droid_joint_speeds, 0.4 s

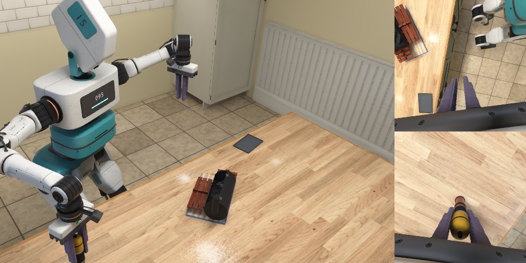R joints 119 62 -121 67 -76 90 1, 496 -521 162, 0 -1 -100, 0 -100 1, 36. L joints 115 60 -79 109 -66 115 -35, 373 290 298, 0 -1 -100, -100 1 0, 17. Torso joints 280. Base. Camera 1100 -1004 1094, -37 75 -55, 88 47 6

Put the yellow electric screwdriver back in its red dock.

[-0.04, 0.02, 0.00, 0.04, -0.01, -0.06, 0.02, 0.80, 0.00, 0.00, 0.00, 0.00, 0.00, 0.00, 0.00, 0.87, 0.000, 0.000, 0.000, 0.000]
